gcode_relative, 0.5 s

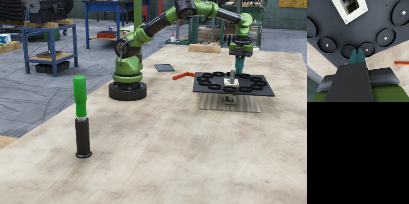R 461 183 109, 0 0 -100, -99 14 0, 5. Camera 563 -1418 504, -28 90 -33, 95 30 1

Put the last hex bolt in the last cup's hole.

G91 G1 X-0.1 Y-1.1 Z10.2 A0.0 B0.0 C3.5 S0.1
